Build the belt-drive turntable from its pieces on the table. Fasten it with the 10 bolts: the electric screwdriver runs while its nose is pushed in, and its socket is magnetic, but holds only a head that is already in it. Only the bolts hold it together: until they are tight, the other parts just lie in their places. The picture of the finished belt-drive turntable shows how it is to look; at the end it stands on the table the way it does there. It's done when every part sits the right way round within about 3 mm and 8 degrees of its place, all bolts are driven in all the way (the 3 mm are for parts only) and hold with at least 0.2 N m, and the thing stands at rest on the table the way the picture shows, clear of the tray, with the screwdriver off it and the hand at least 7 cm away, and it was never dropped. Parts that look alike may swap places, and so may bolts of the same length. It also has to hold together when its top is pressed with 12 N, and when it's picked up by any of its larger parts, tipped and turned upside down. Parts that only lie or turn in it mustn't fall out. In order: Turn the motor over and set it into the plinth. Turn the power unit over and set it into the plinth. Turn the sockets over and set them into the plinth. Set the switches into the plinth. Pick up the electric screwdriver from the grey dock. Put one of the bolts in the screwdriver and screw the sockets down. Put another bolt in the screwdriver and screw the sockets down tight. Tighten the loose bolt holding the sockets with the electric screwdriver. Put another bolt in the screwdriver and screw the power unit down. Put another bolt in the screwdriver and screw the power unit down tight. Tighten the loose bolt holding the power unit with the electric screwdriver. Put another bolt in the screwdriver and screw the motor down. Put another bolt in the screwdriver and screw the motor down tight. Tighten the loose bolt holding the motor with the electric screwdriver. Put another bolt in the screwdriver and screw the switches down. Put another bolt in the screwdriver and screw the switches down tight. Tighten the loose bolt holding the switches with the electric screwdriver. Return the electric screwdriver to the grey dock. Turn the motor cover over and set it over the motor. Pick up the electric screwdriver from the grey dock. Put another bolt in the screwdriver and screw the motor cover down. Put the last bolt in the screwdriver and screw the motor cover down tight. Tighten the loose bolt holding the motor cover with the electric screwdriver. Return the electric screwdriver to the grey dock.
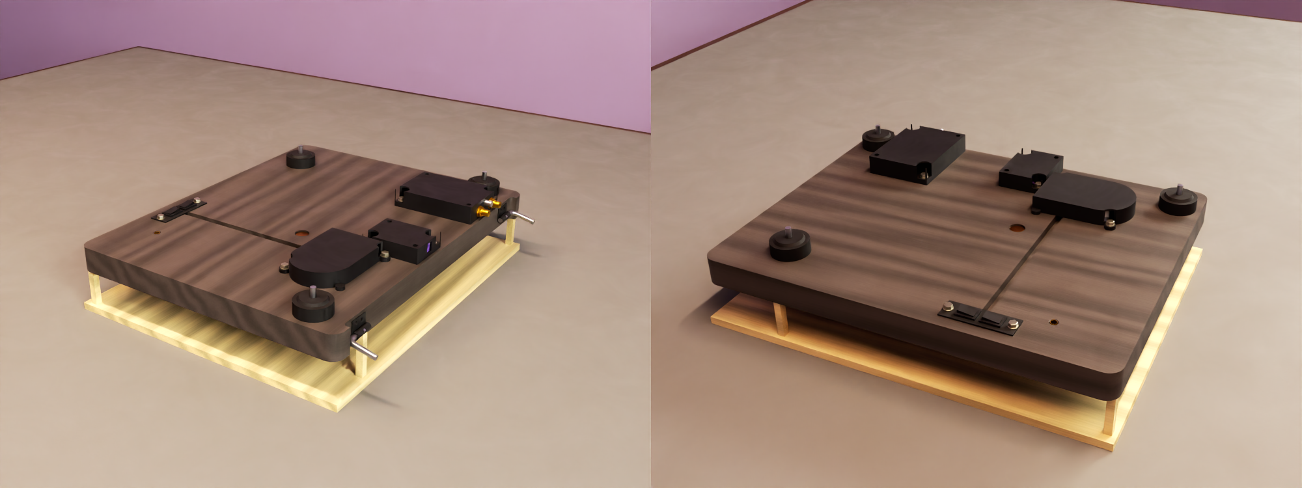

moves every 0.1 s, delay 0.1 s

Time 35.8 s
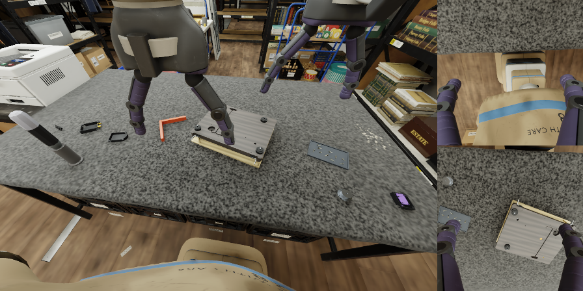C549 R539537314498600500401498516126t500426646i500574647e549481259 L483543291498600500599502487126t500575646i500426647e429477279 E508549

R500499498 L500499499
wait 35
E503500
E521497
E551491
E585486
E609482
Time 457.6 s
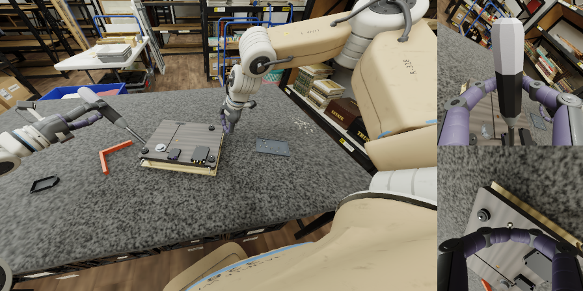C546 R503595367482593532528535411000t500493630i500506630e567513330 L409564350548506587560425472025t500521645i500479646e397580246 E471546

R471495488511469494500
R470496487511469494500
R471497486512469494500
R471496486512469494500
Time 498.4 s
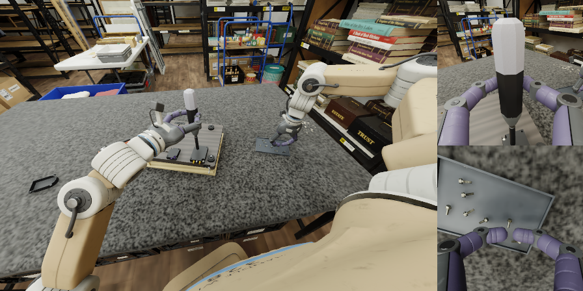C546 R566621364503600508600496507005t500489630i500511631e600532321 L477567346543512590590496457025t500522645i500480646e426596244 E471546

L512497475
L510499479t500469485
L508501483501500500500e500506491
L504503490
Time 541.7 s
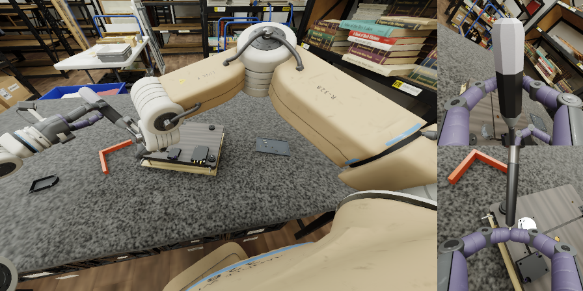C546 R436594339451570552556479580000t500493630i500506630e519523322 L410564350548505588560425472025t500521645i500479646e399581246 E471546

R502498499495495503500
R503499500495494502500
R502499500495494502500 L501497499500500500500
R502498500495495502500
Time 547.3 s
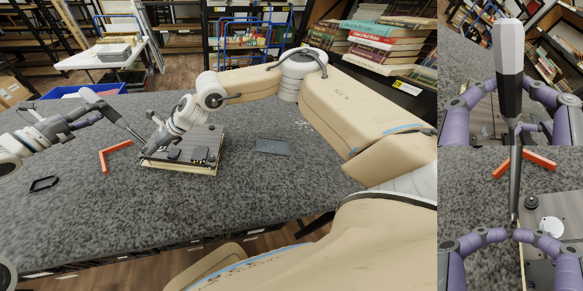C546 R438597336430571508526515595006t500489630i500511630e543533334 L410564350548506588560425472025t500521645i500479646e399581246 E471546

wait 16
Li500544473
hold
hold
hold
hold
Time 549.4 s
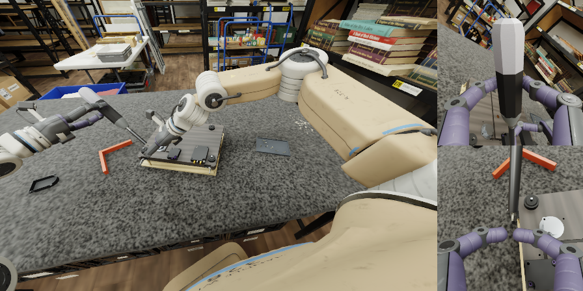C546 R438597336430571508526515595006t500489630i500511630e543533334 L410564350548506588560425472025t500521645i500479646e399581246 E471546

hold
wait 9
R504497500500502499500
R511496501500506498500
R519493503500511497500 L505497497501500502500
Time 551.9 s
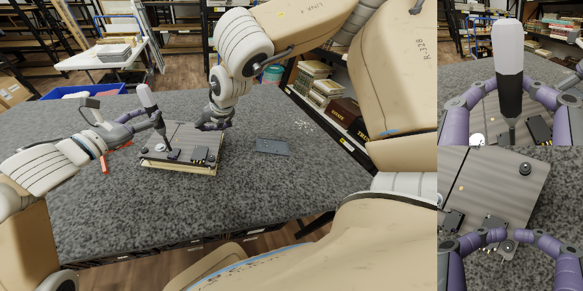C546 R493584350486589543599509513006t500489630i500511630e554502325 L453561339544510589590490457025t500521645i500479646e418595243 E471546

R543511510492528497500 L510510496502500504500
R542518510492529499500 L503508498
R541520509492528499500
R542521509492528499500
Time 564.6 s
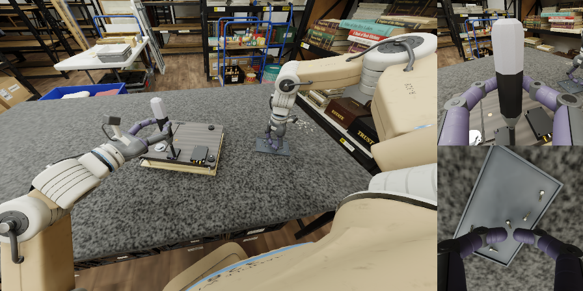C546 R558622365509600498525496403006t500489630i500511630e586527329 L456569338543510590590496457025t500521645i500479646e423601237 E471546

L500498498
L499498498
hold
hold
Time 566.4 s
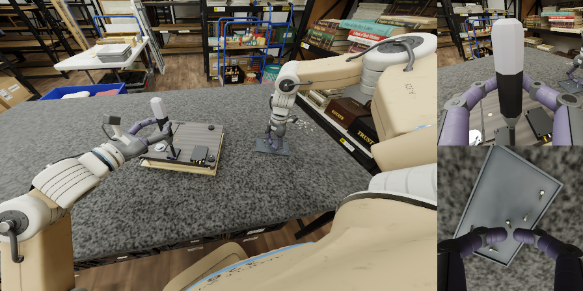C546 R558622365509600498525496403006t500489630i500511630e586527329 L456569338543510590590496457025t500521645i500479646e423601237 E471546

L500496498
hold
hold
hold
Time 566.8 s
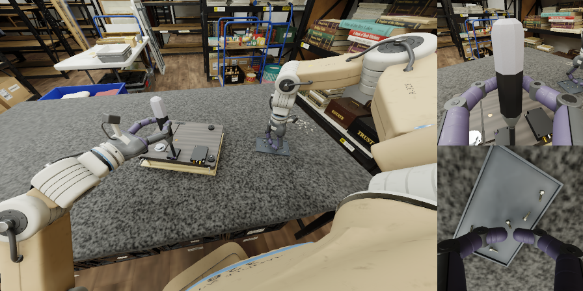C546 R558622365509600498525496403006t500489630i500511630e586527329 L456568338543510590590496457025t500521645i500479646e423601238 E471546

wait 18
L500499498
hold
L499499499
L499499499
L499499498
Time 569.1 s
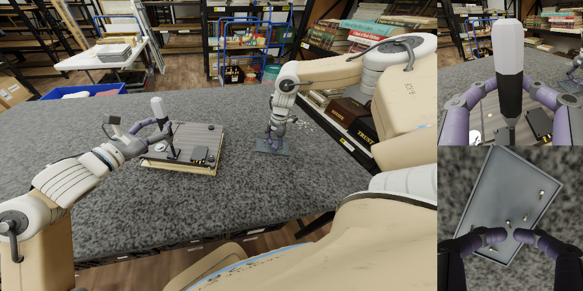C546 R558622365509600498525496403006t500489630i500511630e586527329 L456569338543510590590496457025t500521645i500479646e423601237 E471546

L500499498
L500499498
L500500499
hold
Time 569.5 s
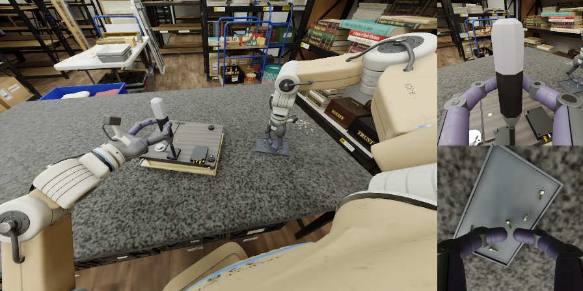C546 R558622365509600498525496403006t500489630i500511630e586527329 L456569338543510590590496457025t500521645i500479646e423601237 E471546

L499499498
L499499498
hold
L500499498
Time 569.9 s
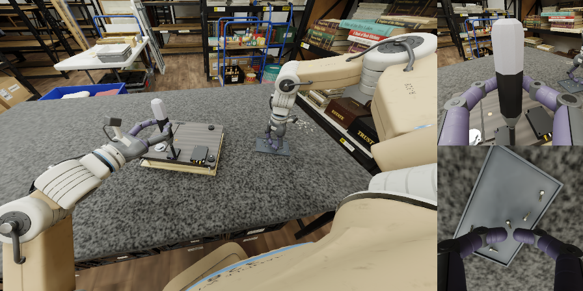C546 R558622365509600498525496403006t500489630i500511630e586527329 L456570338543510590590496457025t500521645i500479646e423601237 E471546

L500500498
hold
L500499499
L500499498
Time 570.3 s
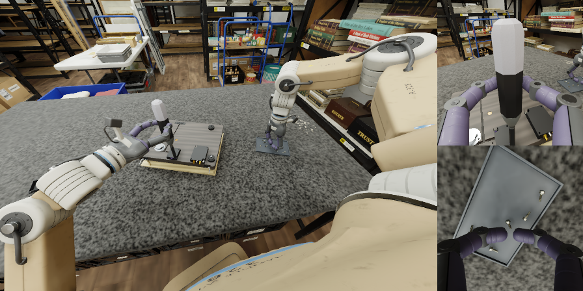C546 R558622365509600498525496403006t500489630i500511630e586527329 L456570338543510590590496457025t500521645i500479646e423602236 E471546

L500500498
L499498499
hold
hold
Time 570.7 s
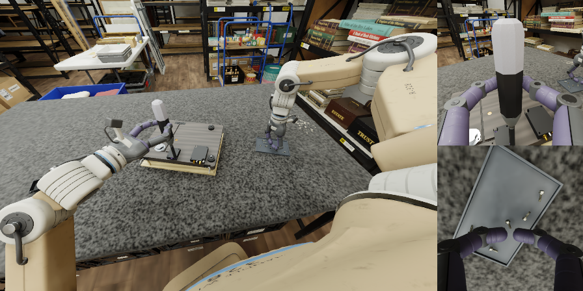C546 R558622366509600498525496403006t500489630i500511630e586527329 L456570338543510590590496457025t500521645i500479646e423602236 E471546

hold
hold
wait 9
L500500498
L500501498
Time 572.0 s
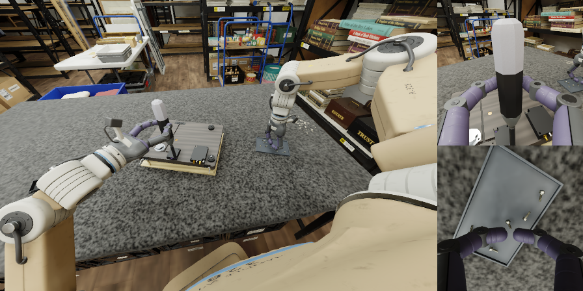C546 R558622366509600498525496403006t500489630i500511630e586527329 L456570338543510590590496457025t500521645i500479646e423602236 E471546

L499502498
L499503498
hold
hold
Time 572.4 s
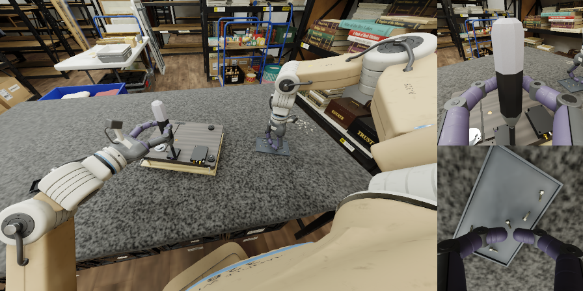C546 R558622366509600498525496403006t500489630i500511630e586527329 L456571338543510590590496457025t500521645i500479646e423602236 E471546

hold
hold
hold
L499502499
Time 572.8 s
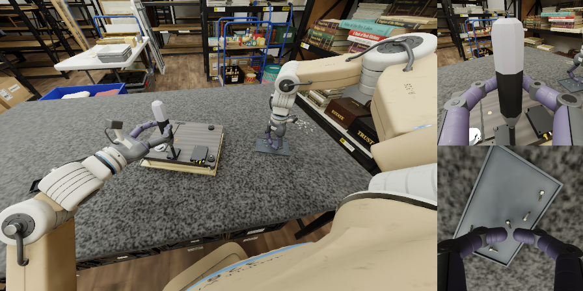C546 R558622366509600498525496403006t500489630i500511630e586527329 L456571338543510590590496457025t500521645i500479646e423602236 E471546

hold
hold
hold
hold
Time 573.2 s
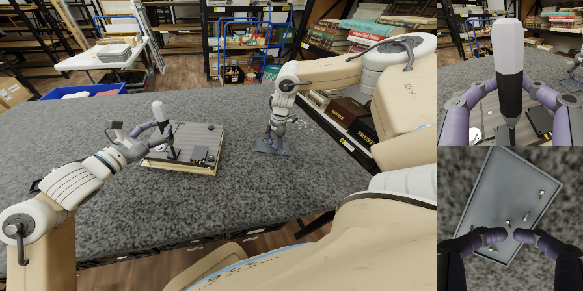C546 R558622366509600498525496403006t500489630i500511630e586527329 L456571338543509590590496457025t500521645i500479646e423602236 E471546

L500502499
hold
hold
hold
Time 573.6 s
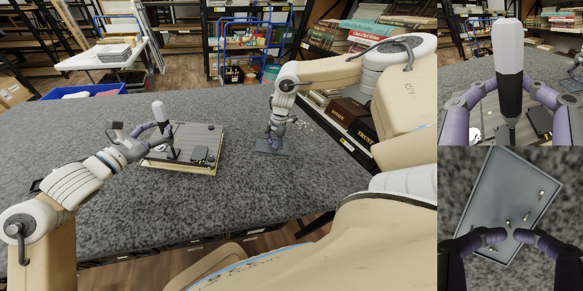C546 R558622366509600498525496403006t500489630i500511630e586527329 L456572338543509590590496457025t500521645i500479646e423602236 E471546

hold
hold
hold
hold
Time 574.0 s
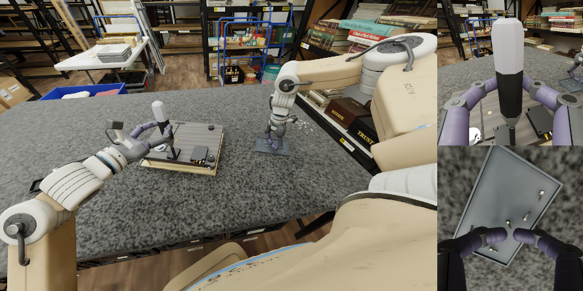C546 R558622366509600498525496403006t500489630i500511630e586527329 L456572338543510590590496457025t500521645i500479646e423602236 E471546

hold
hold
hold
hold
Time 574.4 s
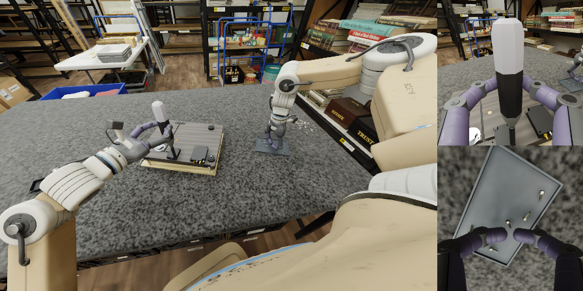C546 R558622366509600498525496403006t500489630i500511630e586527329 L456572338543510590590496457025t500521645i500479646e423602236 E471546

hold
hold
hold
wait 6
L500500498
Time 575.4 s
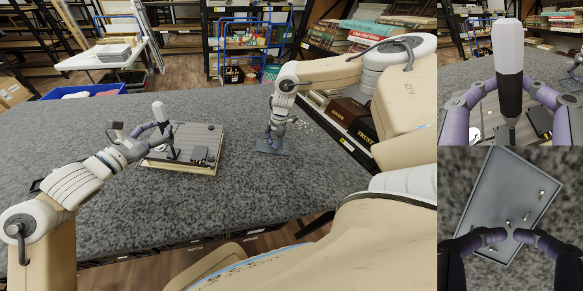C546 R558622366509600498525496403006t500489630i500511630e586527329 L456572338543510590590496457025t500521645i500479646e423602236 E471546

L500494498
L499487499
L499480499
L500477498
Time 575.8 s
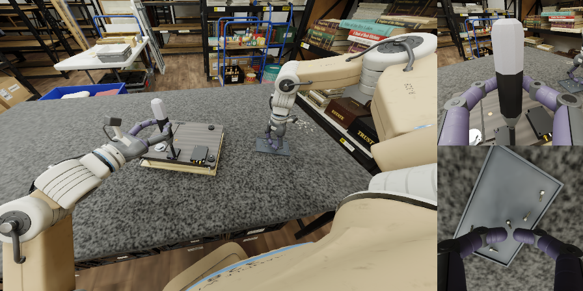C546 R558622366509600498525496403006t500489630i500511630e586527329 L456569338543510590590496457025t500521645i500479646e423601237 E471546

L500484498
hold
hold
hold
hold
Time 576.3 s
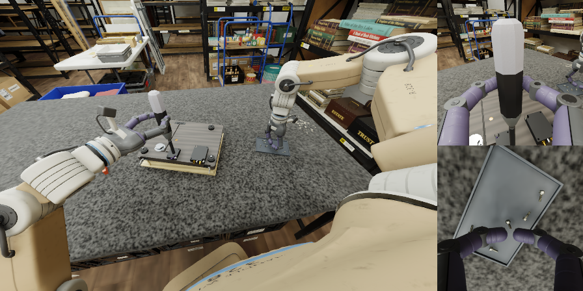C546 R558622365509600498525496403006t500489630i500511630e586527329 L456564338543510590590496457025t500521645i500479646e421598240 E471546

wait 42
Li500544474
hold
hold
hold
hold
hold
hold
hold
hold
hold
hold
hold
hold
hold
hold
hold
hold
hold
hold
hold
hold
hold
hold
hold
hold
R500499498500502500500
R498504498500510500500
R497509498500516500500
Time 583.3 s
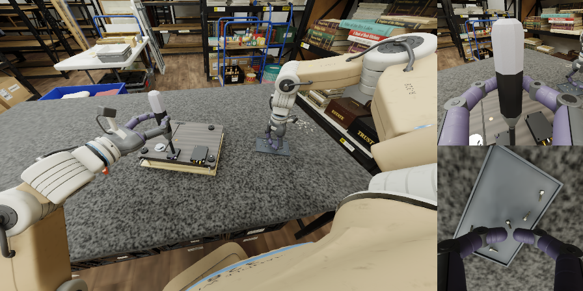C546 R558622365509600498524496403006t500489630i500511630e586527329 L456564338543510590590496457025t500521645i500479646e421598240 E471546

R498509498500512500500
R500507498500505500500
R500503499
hold
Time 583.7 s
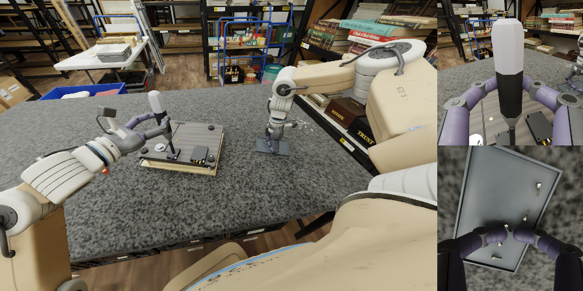C546 R558626365509600496508496400006t500489630i500511630e585530330 L456564338543510590590496457025t500521645i500479646e421598240 E471546

R499499499501500500500
hold
hold
Rt500499501
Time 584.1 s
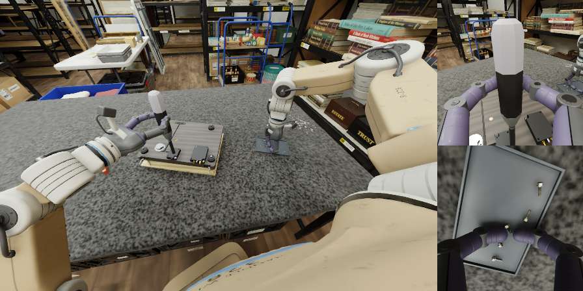C546 R558626365508600497507496400005t500489630i500511630e585530330 L456564338543510590590496457025t500521645i500479646e421598240 E471546

hold
Ri500500501
hold
Rt500499502
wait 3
R500499498
hold
R501498499t500501501i500498500
Rt500504500i500495500
Rt500505500i500495500
Rt500505500i500495500
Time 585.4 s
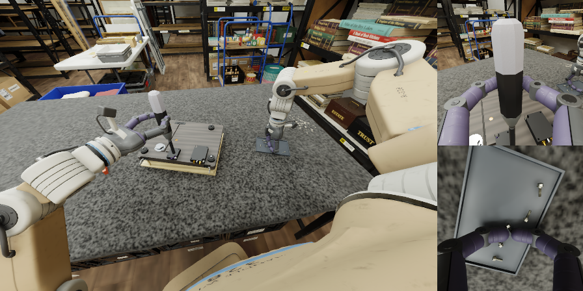C546 R558626365508600497507496400000t500492630i500508631e585530330 L456564338543510590590496457025t500521645i500479646e421598240 E471546

R499495499t500501499i500497498
R499496499t500501498i500496497
R500501498
R500502498t500503498i500495497
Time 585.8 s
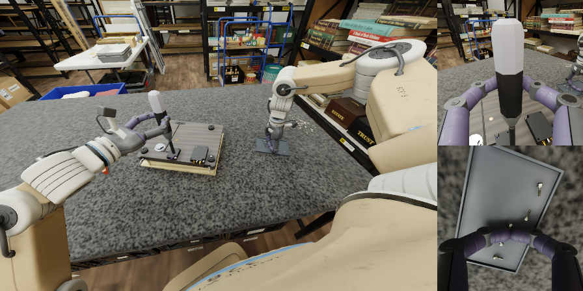C546 R558626365508600497507496400000t500493630i500506631e585530330 L456564338543510590590496457025t500521645i500479646e421598240 E471546

Ri500496498
hold
hold
Re502513501
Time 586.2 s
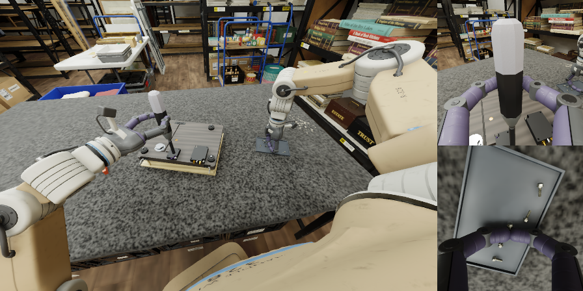C546 R558626365508600497507496400000t500493630i500506630e585530330 L456564338543510590590496457025t500521645i500479646e421598240 E471546

hold
R501498498
R500494499
R500490499
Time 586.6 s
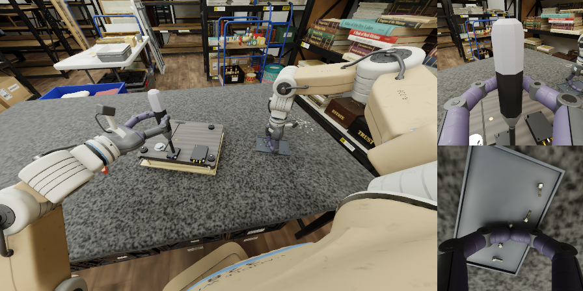C546 R558625365508600497507496400000t500493630i500506631e586532330 L456563338543510590590496457025t500521645i500479646e421598241 E471546

R500486498
R499485498
R499490498
hold
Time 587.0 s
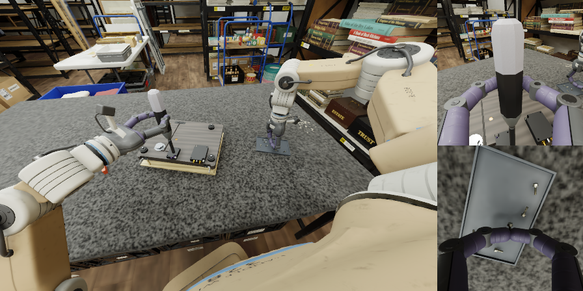C546 R558621365508600497507497400000t500493630i500506631e587530329 L456563338543510590590496457025t500521645i500479646e421598241 E471546

R500498499
Ri500495498
hold
hold
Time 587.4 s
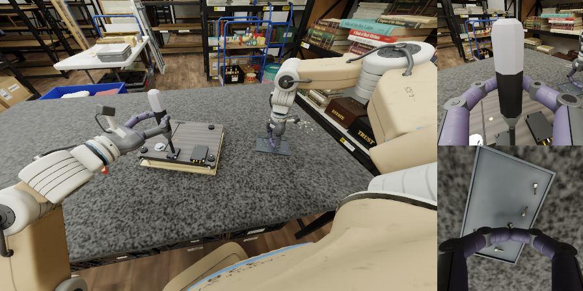C546 R558620365508600497507496400000t500493630i500506631e587530329 L456563338543510590590496457025t500521645i500479646e421598241 E471546

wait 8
Lt500470485
hold
hold
hold
hold
hold
R499495498 L500495499
R499490498 L500491499
R493487498501496500500e494489501 L498487499
R485486498503490500500 L495483499499499499500
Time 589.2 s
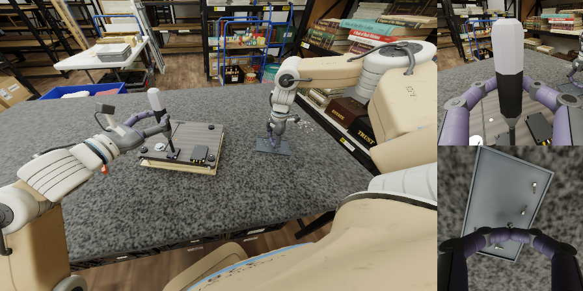C546 R558618365508600497507496400000t500493630i500506631e587529329 L456562338543510590590496457025t500521645i500479646e421597242 E471546

R477485498504485500500 L484486502497499496500
R473486497505482500500 L470494509493498492500
R470484497506480500500 L460498513491497489500
R470484497506479501500 L458500512491497487500
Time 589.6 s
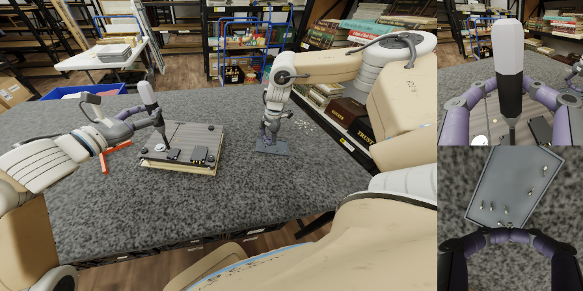C546 R548614366508600504528502404000t500493630i500506631e583525330 L449559341542512590590488459025t500521645i500479646e416592246 E471546

R471485498506479501500 L458500511492497486500
R470484497506479501500e485488501 L457499510492498484500
R471485497505480500500 L458500508493498482500
R470484497506480500500 L457500507493498481500
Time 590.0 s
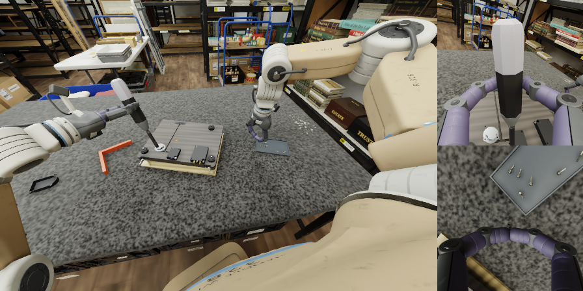C546 R535608365505599516556510418000t500493630i500506631e579521330 L431560347543516589586464465025t500521645i500479646e407586248 E471546

R470485497506480501500 L461501505495499480500
R470486496506479501500 L463501503496500479500
R472488495506480500500 L470502502497500482500t500471486
R472489493506481500500 L477503500498500485500
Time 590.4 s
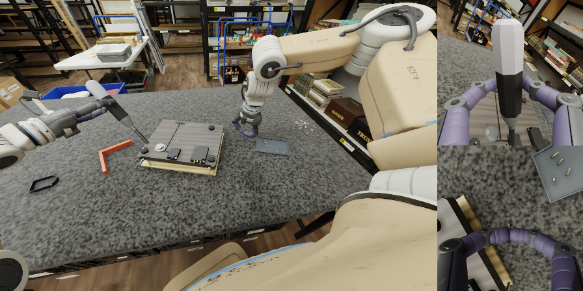C546 R521601365498597525579517441000t500493630i500506631e573517330 L414561350546510588571436470025t500521645i500479646e400580248 E471546

R471490491506481500500 L488505498498500490500
R471491491507481500500 L501506496
R472492491507482500500 L506505496500499499500
R471493490507481500500
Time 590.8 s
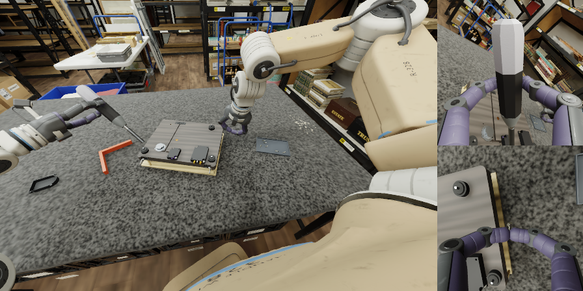C546 R508597362490594533593521468000t500493630i500506631e568514330 L409563350548505588560425472025t500521645i500479646e399580247 E471546

R471493490507481500500
R469493490507481500500
R469493490507480499500
R469492490507480499500
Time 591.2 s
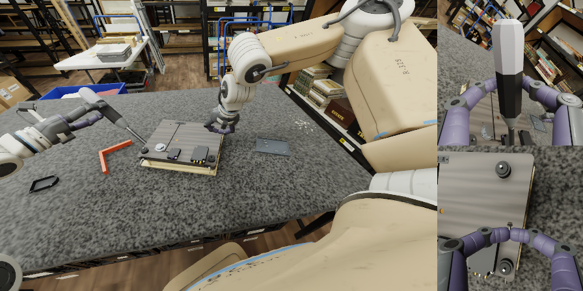C546 R494595358481590538598521499000t500493630i500506631e561513330 L409564350547505588560425472025t500521645i500479646e400581247 E471546

R469493489508480500500
R469495487508480500500
R470496485508480500500
R471497485508481501500
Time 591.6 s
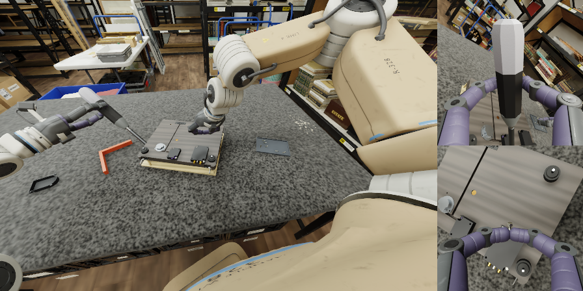C546 R479592354470586541593518531000t500493630i500506631e553512330 L410564350547505588560425472025t500521645i500479646e400581247 E471546

R471499483508482501500
R470501482509481501500
R470501482510481501500i500496497e482503498
R469500482510480501500
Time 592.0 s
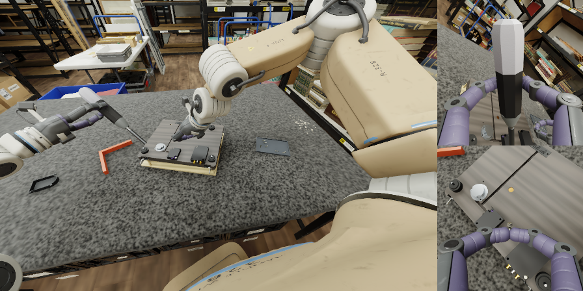C546 R465592347458581541580512558000t500493630i500506631e546513330 L410564350547505588560425472025t500521645i500479646e400581247 E471546

R467500481510479500500
R465501480511477500500
R467503483509480501500
R471505490507485501500
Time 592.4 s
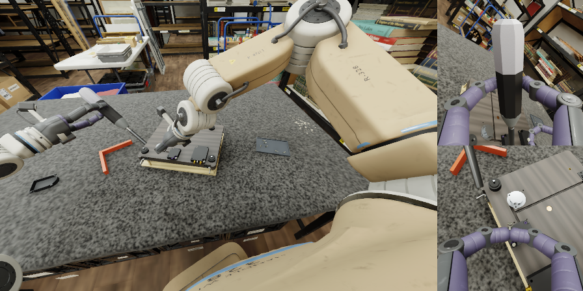C546 R450593338445575538557500582000t500493630i500506631e537515328 L410564350547505588560425472025t500521645i500479646e400581247 E471546

R477507497504491501500
R485507502501496501500
R492504503
hold
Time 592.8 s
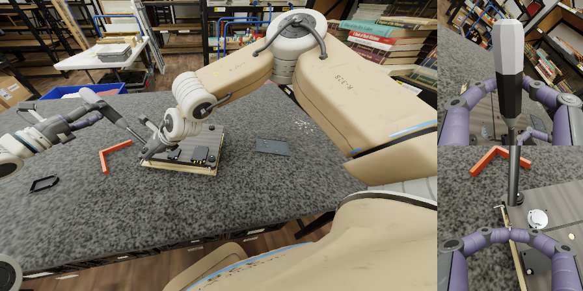C546 R439597336440572534544495590000t500493630i500506631e531520328 L410564350547505588560425472025t500521645i500479646e400581247 E471546

hold
R501498499
hold
hold
hold
hold
hold
hold
hold
hold
hold
hold
hold
hold
hold
hold
hold
Li500544473
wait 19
R500499500
R499498501
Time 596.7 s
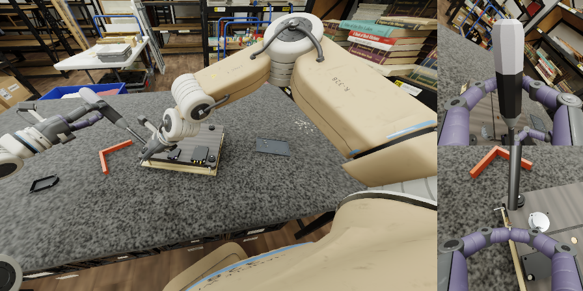C546 R438597337439572534544495590000t500493630i500506631e531520328 L410564350547505588560425472025t500521645i500479646e400581247 E471546

R499497501
R498495501
R497495501
R498495501
